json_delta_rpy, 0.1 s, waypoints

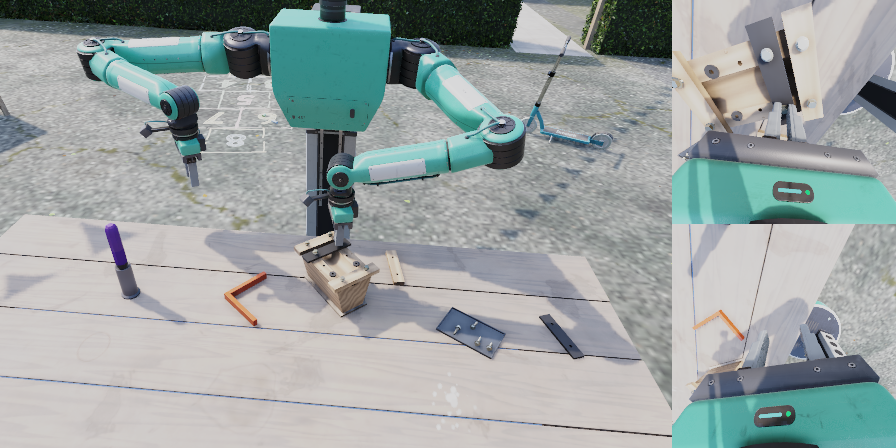R 361 -344 1013, 0 1 -100, -87 -50 0, 46. L 438 61 898, 0 0 -100, -97 -23 0, 9. Base. Camera 1412 95 1659, -81 -4 -59, -7 100 4

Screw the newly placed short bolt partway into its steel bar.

{"right": {"position": {"x": 0.0, "y": 0.0, "z": -0.1}, "rotation": {"roll": 0.1, "pitch": -0.2, "yaw": -0.2}}, "left": {"position": {"x": 0.2, "y": -0.2, "z": 1.6}, "rotation": {"roll": -0.1, "pitch": 0.1, "yaw": 0.3}, "grip": 0.07}, "base": {"forward": 0.0, "left": 0.1, "turn_left": 0.0}}
